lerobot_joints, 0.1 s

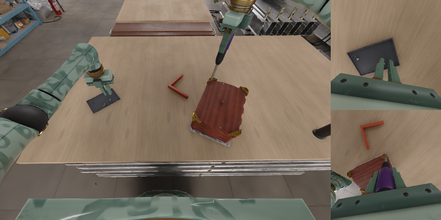R joints 112 23 -99 53 139 -114 14, 642 -227 263, 0 0 -100, 80 -61 1, 34. L joints 63 28 -43 64 90 -119 68, 603 294 46, 0 0 -100, 14 -99 0, 12. Torso joints 274. Base. Head 0 56. Camera 163 0 537, 56 0 -83, 0 -100 0
{"right_j1.pos": 112.2, "right_j2.pos": 23.5, "right_j3.pos": -99.3, "right_j4.pos": 53.0, "right_j5.pos": 138.6, "right_j6.pos": -113.6, "right_j7.pos": 13.6, "right_grip.pos": 31, "left_j1.pos": 63.2, "left_j2.pos": 28.0, "left_j3.pos": -43.0, "left_j4.pos": 63.9, "left_j5.pos": 89.8, "left_j6.pos": -119.3, "left_j7.pos": 68.3, "left_grip.pos": 11, "t1.pos": 274.0, "forward.pos": 0.0, "left.pos": 0.0, "turn_left.pos": 0.0, "pan.pos": 0.0, "tilt.pos": 56.0}

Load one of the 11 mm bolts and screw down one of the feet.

{"right_j1.pos": 111.7, "right_j2.pos": 23.4, "right_j3.pos": -99.4, "right_j4.pos": 52.8, "right_j5.pos": 138.5, "right_j6.pos": -113.3, "right_j7.pos": 13.4, "right_grip.pos": 22, "left_j1.pos": 63.3, "left_j2.pos": 27.9, "left_j3.pos": -43.0, "left_j4.pos": 63.7, "left_j5.pos": 89.8, "left_j6.pos": -119.3, "left_j7.pos": 68.2, "left_grip.pos": 11, "t1.pos": 273.8, "forward.pos": 0.0, "left.pos": 0.1, "turn_left.pos": 0.0, "pan.pos": 0.1, "tilt.pos": 55.9}
